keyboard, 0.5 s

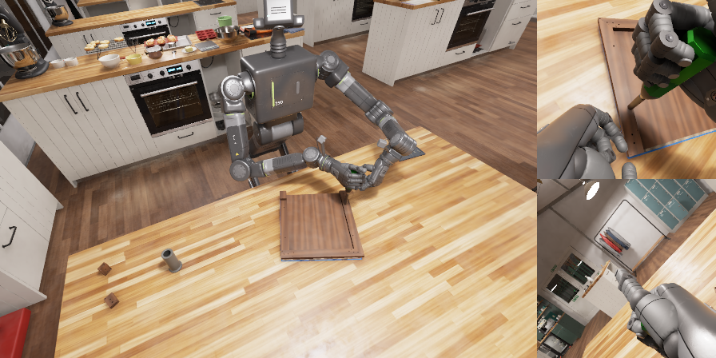R 317 646 684, 100 2 -6, -6 -1 -100, 0, tips 65 95 80, 22 45 75, 5 43 74, -12 41 74, -29 48 77. L 298 754 761, -67 60 44, 7 -54 84, 5, tips 18 -33 107, 18 -62 108, 7 -43 74, -10 -40 66, -22 -39 59. Base. Camera 850, -5 69 72, 100 7 0

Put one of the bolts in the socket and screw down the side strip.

R> f3 L> d23 f4 w21 k5 e5 l2 x5 thumb 0 -7 -4 index 1 6 -3 middle 0 0 -3 ring 0 0 -2 little 1 0 -3
